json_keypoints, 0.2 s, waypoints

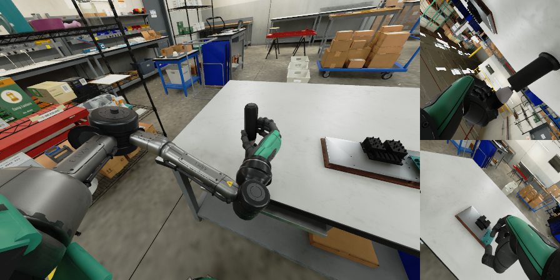R 497 -336 287, 0 0 -100, 97 24 0, 10, tips 18 30 106, 17 65 108, 6 43 74, -10 41 66, -22 39 59. L 537 94 164, 77 64 -1, -64 77 0, 28, tips 15 -25 124, 21 -68 125, 4 -68 125, -12 -67 122, -28 -65 109. Base. Head 26 28. Camera 195 39 432, 65 38 -65, 42 -90 -11
{"right": {"points": [497.0, -335.4, 406.9, 482.5, -339.2, 286.9, 511.2, -332.0, 286.8], "thumb": [17.5, 29.6, 106.0], "index": [17.5, 65.1, 108.3], "middle": [6.3, 43.5, 74.1], "ring": [-10.4, 40.6, 65.6], "little": [-21.5, 39.1, 59.4]}, "left": {"points": [444.2, 17.0, 164.4, 521.3, 112.0, 163.7, 551.9, 75.1, 163.8], "thumb": [14.8, -25.2, 124.0], "index": [21.1, -68.3, 125.2], "middle": [4.3, -68.2, 124.7], "ring": [-11.6, -67.4, 121.8], "little": [-27.7, -65.1, 109.3]}, "base": [0.0, 0.0, 0.000], "head": [0.448, 0.484]}

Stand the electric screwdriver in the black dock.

{"right": {"points": [496.5, -335.3, 407.1, 482.3, -339.1, 287.2, 510.6, -331.9, 287.1], "thumb": [17.5, 29.7, 106.0], "index": [17.6, 64.2, 108.2], "middle": [6.3, 43.5, 74.3], "ring": [-10.4, 40.6, 65.1], "little": [-21.5, 39.1, 59.0]}, "left": {"points": [445.3, 15.1, 164.0, 527.1, 104.4, 164.2, 548.3, 78.9, 163.6], "thumb": [14.6, -62.2, 109.0], "index": [19.9, -44.3, 116.4], "middle": [4.2, -56.2, 119.8], "ring": [-11.3, -62.1, 120.6], "little": [-27.7, -64.0, 109.3]}}
